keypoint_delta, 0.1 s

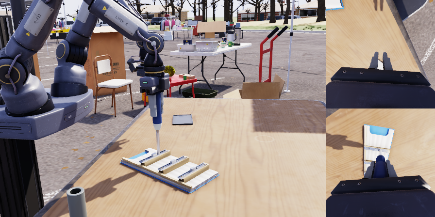R -32 289 1002, 2 100 -2, 51 1 86, 30. L -70 298 1321, 0 100 0, -61 0 80, 12. Base. Camera 1231, -1 27 96, 100 4 0

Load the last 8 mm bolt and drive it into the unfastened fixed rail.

R500504500516500527485499475 L500500500 B500500500
